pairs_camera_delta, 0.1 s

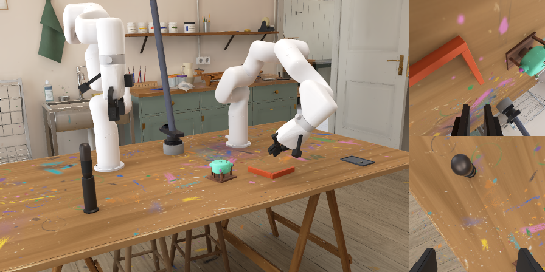R -268 -70 1199, 3 97 24, -3 -24 97, 86. L 274 51 1496, -60 62 51, -80 -41 -44, 16. Camera 516, -3 -97 -24

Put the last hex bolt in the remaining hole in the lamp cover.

R: position x=+0 y=+0 z=+0 | L: position x=+55 y=-5 z=+13 rotation rx=-11.4 ry=+8.1 rz=+4.0
